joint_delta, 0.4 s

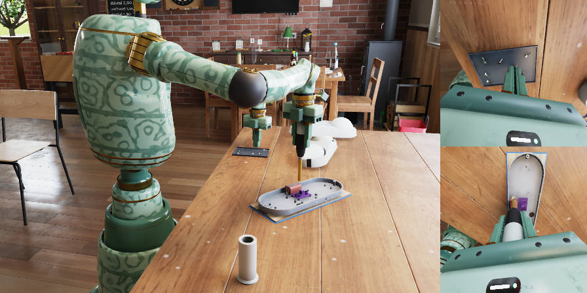R joints 76 55 -73 97 114 -111 46, 496 -319 177, 0 0 -100, 50 -87 0, 30. L joints 72 19 -88 72 99 -92 121, 517 98 39, -3 -3 -100, 64 -77 0, 2. Torso joints 331. Base. Camera -52 -1305 542, 26 91 -32, 96 -29 -2

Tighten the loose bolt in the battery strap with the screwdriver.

R497581499610521501533470 L500500500499500500499499 B500500500
